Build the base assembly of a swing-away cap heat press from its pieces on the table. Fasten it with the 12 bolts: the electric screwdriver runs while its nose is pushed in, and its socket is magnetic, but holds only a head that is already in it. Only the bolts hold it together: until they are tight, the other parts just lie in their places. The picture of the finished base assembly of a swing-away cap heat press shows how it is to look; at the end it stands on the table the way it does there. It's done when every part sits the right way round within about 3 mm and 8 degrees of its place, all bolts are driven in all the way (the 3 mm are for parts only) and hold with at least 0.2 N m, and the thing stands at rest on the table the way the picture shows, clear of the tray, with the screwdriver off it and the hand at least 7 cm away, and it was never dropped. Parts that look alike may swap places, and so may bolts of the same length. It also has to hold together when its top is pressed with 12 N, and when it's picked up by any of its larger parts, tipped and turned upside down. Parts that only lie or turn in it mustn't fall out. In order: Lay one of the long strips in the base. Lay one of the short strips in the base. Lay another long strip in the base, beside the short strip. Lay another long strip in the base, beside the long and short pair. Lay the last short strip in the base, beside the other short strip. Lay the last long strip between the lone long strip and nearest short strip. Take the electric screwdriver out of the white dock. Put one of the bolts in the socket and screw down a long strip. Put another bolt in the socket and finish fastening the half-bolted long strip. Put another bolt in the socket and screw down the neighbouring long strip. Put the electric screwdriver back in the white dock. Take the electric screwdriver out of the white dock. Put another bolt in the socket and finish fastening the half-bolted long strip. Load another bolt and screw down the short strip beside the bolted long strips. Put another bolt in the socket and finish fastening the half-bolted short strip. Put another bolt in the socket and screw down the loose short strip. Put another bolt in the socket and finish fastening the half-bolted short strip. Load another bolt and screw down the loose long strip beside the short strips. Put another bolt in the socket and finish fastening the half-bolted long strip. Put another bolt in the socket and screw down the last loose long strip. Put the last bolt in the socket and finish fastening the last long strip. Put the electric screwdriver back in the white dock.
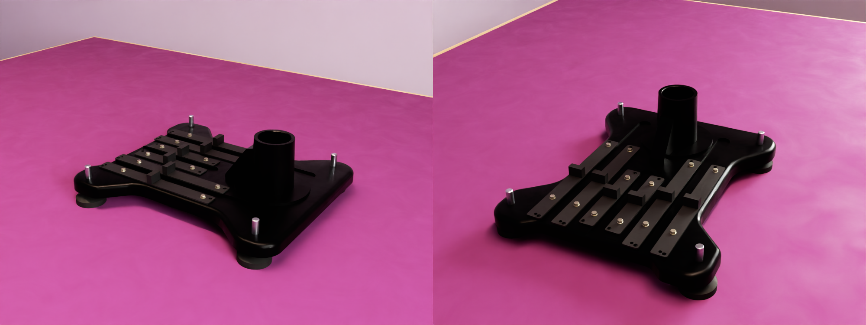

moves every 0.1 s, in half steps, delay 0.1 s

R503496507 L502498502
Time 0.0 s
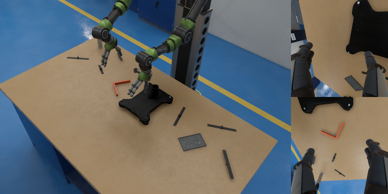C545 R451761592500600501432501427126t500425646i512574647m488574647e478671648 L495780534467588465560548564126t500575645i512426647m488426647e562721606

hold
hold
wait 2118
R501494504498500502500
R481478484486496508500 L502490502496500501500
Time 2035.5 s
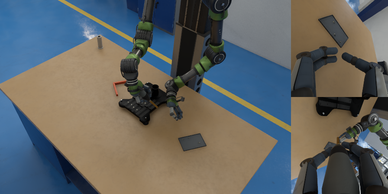C545 R507763507554582520540454580019t500477644i512513646m488514647e501722595 L557814509531554422447441439009t500514629i512488630m488488631e614743585

R449526553498504512500 L523492466512464521500
R464530552499504516500 L523494466512466521500
R479532547499502518500 L523498466512468523500
R490532541498502522500 L524504468512470525500
R501530537497502524500 L524508470511470527500
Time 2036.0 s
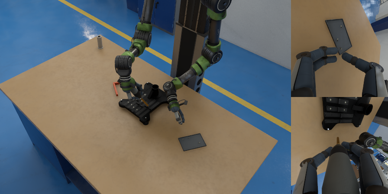C545 R494770519548586516546459579019t500477644i512513646m488514647e500729605 L562814500541568439478443421009t500514629i512488630m488488631e609743587

R506530534497502524500 L524512470511470527500
R510528532497502524500 L522512472509470526500
R512524531497500526500 L522512472509470526500
R513520529497500526500 L521510474510470524500
R513518527495500526500 L523508474512470525500
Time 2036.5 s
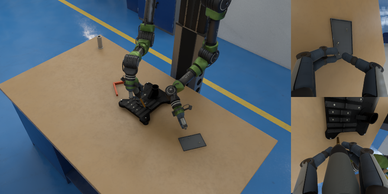C545 R495777526532594514553470579019t500477644i512513646m488514647e506735615 L567817494537581455509449415009t500514629i512488630m488488631e603744586

R513516527496500524500 L524506472512470523500
R513514527494500523500m500479490 L524504472512470523500
R514510525494500521500 L524504472510468520500
R512510523494500521500 L524506472512466521500
R508508520494500519500 L524508472512466521500
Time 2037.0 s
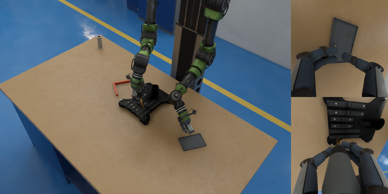C545 R498781531514598510558483580019t500477644i512513646m488514647e511739624 L572819487530591471537461416009t500514629i512488630m488488631e598744583

R507510518495498515500 L524510470512466523500
R506510511494498511500 L522512470512466523500
R504516511497498507500 L522512470512466523500
R503518507497500506500 L522510470510466522500
R503520507 L524510470510466522500
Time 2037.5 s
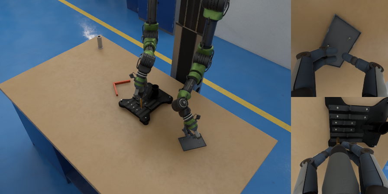C545 R499784534503600507558493581019t500477644i512513646m488514647e513741630 L577822481521597486561476425009t500514629i512488630m488488631e593744574

R501520504 L526510470510466522500
R499514504 L526510472510468520500
R499508504 L523510474509470518500
L519512477505476515500
L513516486504484511500
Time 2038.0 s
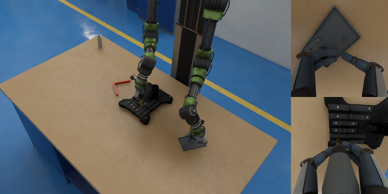C545 R499789534501600506559494581019t500477644i512513646m488514647e513742631 L582825474505600498582495444009t500514629i512488630m488488631e590743563

L505516495
L502510500500496502500
hold
hold
L500498502500500500500
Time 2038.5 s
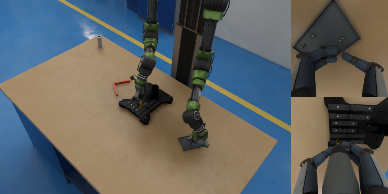C545 R499789534501600506559494581019t500477644i512513646m488514647e513742631 L584828472500600500587500450009t500514629i512488630m488488631e590742559

hold
hold
hold
hold
Ri500482491
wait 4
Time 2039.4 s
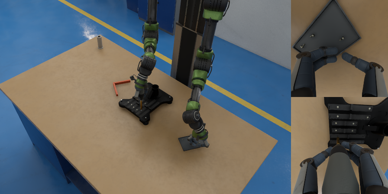C545 R499789534501600506559494581019t500477644i512513646m488514647e513742631 L584828472500600500587500450009t500514629i512488630m488488631e590742559

hold
hold
hold
hold
hold
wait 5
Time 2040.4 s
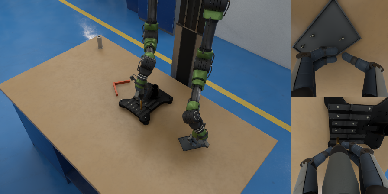C545 R499789534501600506559494581019t500477644i512513646m488514647e513742631 L584828472500600500587500450009t500514629i512488630m488488631e590742559

hold
hold
hold
hold
hold
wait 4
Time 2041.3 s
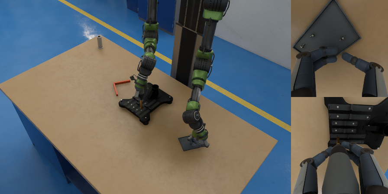C545 R499789534501600506559494581019t500477644i512513646m488514647e513742631 L584828472500600500587500450009t500514629i512488630m488488631e590742559

hold
hold
hold
hold
hold
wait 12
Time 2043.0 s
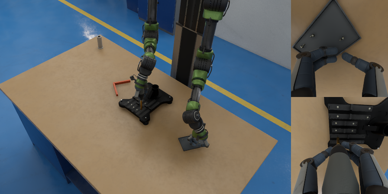C545 R499789534501600506559494581019t500477644i512513646m488514647e513742631 L584828472500600500587500450009t500514629i512488630m488488631e590742559

hold
hold
hold
hold
hold
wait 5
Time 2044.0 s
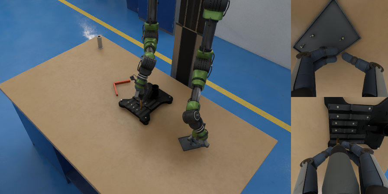C545 R499789534501600506559494581019t500477644i512513646m488514647e513742631 L584828472500600500587500450009t500514629i512488630m488488631e590742559

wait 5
Ri500483492
hold
hold
hold
hold
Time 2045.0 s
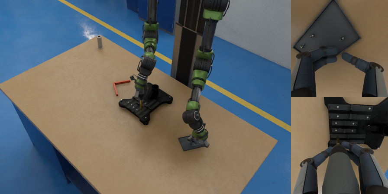C545 R499789534501600506559494581019t500477644i512513646m488514647e513742631 L584828472500600500587500450009t500514629i512488630m488488631e590742559

hold
hold
hold
hold
hold
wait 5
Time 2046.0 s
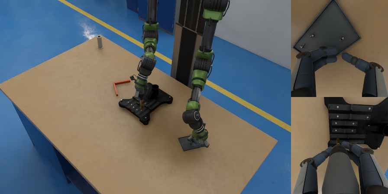C545 R499789534501600506559494581019t500477644i512513646m488514647e513742631 L584828472500600500587500450009t500514629i512488630m488488631e590742559

hold
hold
hold
hold
hold
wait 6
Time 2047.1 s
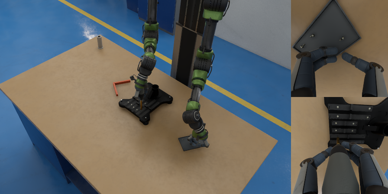C545 R499789534501600506559494581019t500477644i512513646m488514647e513742631 L584828472500600500587500450009t500514629i512488630m488488631e590742559

hold
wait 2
R497498504
R495502505
R493504507
R495506505
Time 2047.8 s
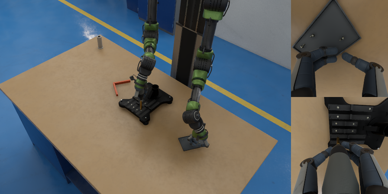C545 R498789535501600506559494581019t500477644i512513646m488514647e513742631 L584828472500600500587500450009t500514629i512488630m488488631e590742559

R497506504
R500504502
R502502502
R502502502
R502502502
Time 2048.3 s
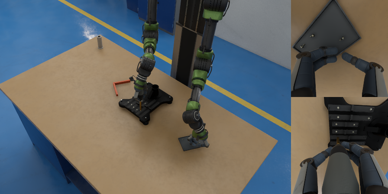C545 R498791535501600506559494581019t500477644i512513646m488514647e513742632 L584828472500600500587500450009t500514629i512488630m488488631e590742559

R499504504
R499504504
R500504502
R500504502
hold
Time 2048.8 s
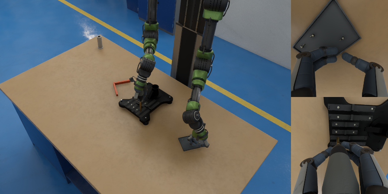C545 R498793535501600506559494581019t500477644i512513646m488514647e513742632 L584828472500600500587500450009t500514629i512488630m488488631e590742559

R500502502
hold
R499496504
hold
hold
hold
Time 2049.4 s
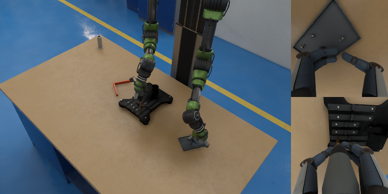C545 R498793535501600506559494581019t500477644i512513646m488514647e513742632 L584828472500600500587500450009t500514629i512488630m488488631e590742559

R502496502
hold
hold
hold
hold
hold
hold
hold
hold
hold
hold
hold
hold
hold
hold
hold
hold
hold
hold
hold
hold
hold
hold
hold
hold
hold
hold
hold
hold
hold
hold
hold
hold
hold
hold
hold
hold
hold
hold
Rt500523491
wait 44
R500502502
R500506502
R499512504
R501514504
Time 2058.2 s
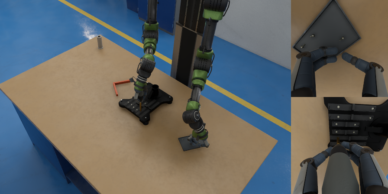C545 R498793535501600506559494581019t500478644i512513646m488514647e513742632 L584828472500600500587500450009t500514629i512488630m488488631e590742559

R499514504
R499512504
R499512504
R501514504
R501516504
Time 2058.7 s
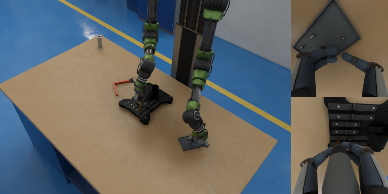C545 R498794535501600506559494581019t500478644i512513646m488514647e513742632 L584828472500600500587500450009t500514629i512488630m488488631e590742559

hold
hold
hold
R501516506
hold
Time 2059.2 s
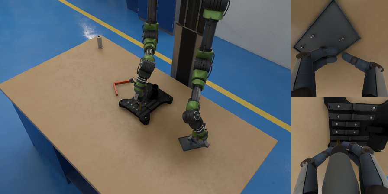C545 R498794534501600506559494581019t500478644i512513646m488514647e513742631 L584828472500600500587500450009t500514629i512488630m488488631e590742559

R501516506i500482492
hold
hold
hold
R501516506
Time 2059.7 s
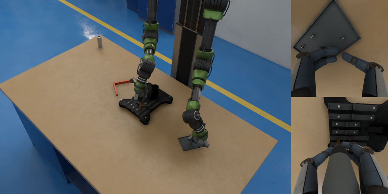C545 R498795534501600506559494581018t500478644i512513646m488514647e513742631 L584828472500600500587500450009t500514629i512488630m488488631e590742559

hold
hold
R501516506
hold
R501516506
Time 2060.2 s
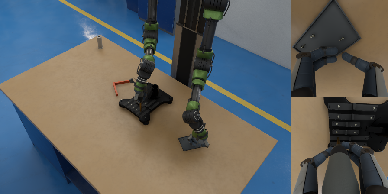C545 R498795534501600506559494581018t500478644i512513646m488514647e513742631 L584828472500600500587500450009t500514629i512488630m488488631e590742559

hold
R501516506
hold
R501516506
hold
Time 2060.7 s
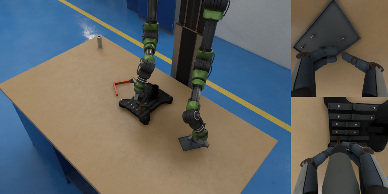C545 R498795534501600506559494581018t500478644i512513646m488514647e513742631 L584828472500600500587500450009t500514629i512488630m488488631e590742559

R501516506
hold
R501516506
hold
R501516506
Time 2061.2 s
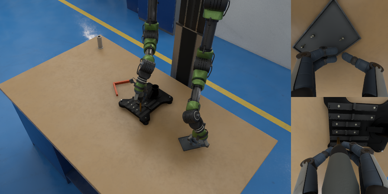C545 R498795534501600506559494581018t500478644i512513646m488514647e513742631 L584828472500600500587500450009t500514629i512488630m488488631e590742559

R501518506
hold
R501516506t500522490
hold
hold
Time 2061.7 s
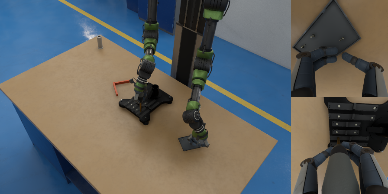C545 R498795534501600506558495581019t500478644i512513646m488514647e513742631 L584828472500600500587500450009t500514629i512488630m488488631e590742559

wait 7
R501514506
R501512506
R501506506
R501500506
R501494506i500483492
R501486506t500523490
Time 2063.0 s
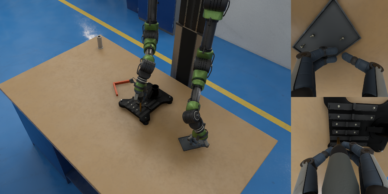C545 R498795535501600506559494581019t500478644i512513646m488514647e513742632 L584828472500600500587500450009t500514629i512488630m488488631e590742559

R503478505
R506468501
R509460498
R509466496
R507474495
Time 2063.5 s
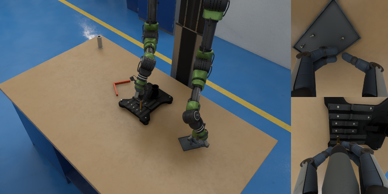C545 R499789534501600506559494581019t500478644i512513646m488514647e513742632 L584828472500600500587500450009t500514629i512488630m488488631e590742559

hold
hold
hold
hold
hold
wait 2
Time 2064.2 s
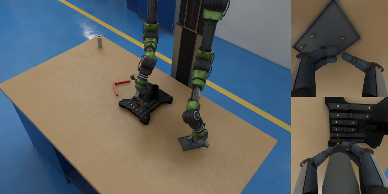C545 R500787534501600506559494581019t500478644i512513646m488514647e514741630 L584828472500600500587500450009t500514629i512488630m488488631e590742559

hold
hold
hold
hold
hold
hold
hold
hold
hold
hold
hold
hold
hold
hold
hold
hold
hold
hold
hold
hold
hold
hold
hold
hold
hold
hold
hold
hold
hold
hold
hold
hold
hold
hold
hold
hold
hold
hold
hold
hold
hold
hold
hold
hold
hold
hold
hold
hold
hold
hold
hold
hold
hold
hold
hold
hold
hold
hold
hold
hold
hold
hold
hold
hold
hold
Rm500479491
hold
hold
hold
hold
hold
hold
hold
hold
hold
hold
Rm500479490
hold
hold
hold
hold
hold
hold
hold
hold
hold
hold
hold
hold
hold
hold
hold
hold
hold
hold
hold
hold
hold
hold
hold
hold
hold
hold
hold
hold
hold
hold
hold
hold
hold
hold
hold
hold
hold
hold
hold
hold
hold
hold
hold
hold
hold
Ri500483493
hold
hold
hold
Ri500483492
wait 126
L501498504
L502498509
L506500511
L508500514
L508500514
L507500516
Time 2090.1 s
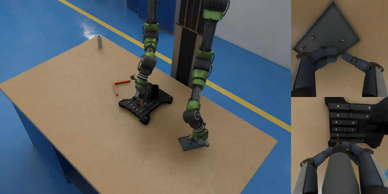C545 R499787534501600506559494581019t500478644i512513646m488514647e514741630 L584828473500600500587500450009t500514629i512488630m488488631e590743560

L507502516
L507502516
L506502513
L506504513
L506506511
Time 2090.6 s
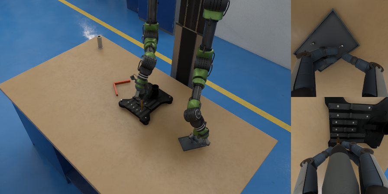C545 R500787534501600506559494581019t500478644i512513646m488514647e514741630 L586829476500600500587500450009t500514629i512488630m488488631e591743563

L504508509
L503508507
L501506504
L500504502
L500504502
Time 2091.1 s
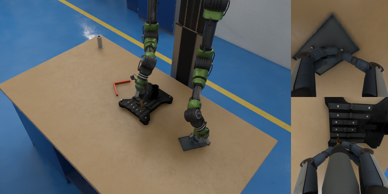C545 R500787534501600506559494581019t500478644i512513646m488514647e514741630 L587831477500600500587500450009t500514629i512488630m488488631e591743564

hold
L500502502
L500502502
hold
L500498502
Lt500500501
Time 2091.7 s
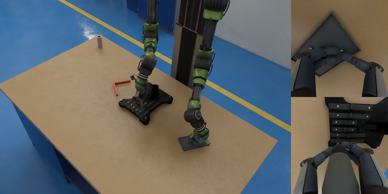C545 R500787534501600506559494581019t500478644i512513646m488514647e514741630 L587832477500600500587500450009t500514629i512488630m488488631e591743563

hold
hold
hold
L501498504
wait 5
L500500502t500501501
L502502502
L502504502
hold
hold
Lt500500501i500501500m500502500
Lt500496501i500504501m500505500
L499502504
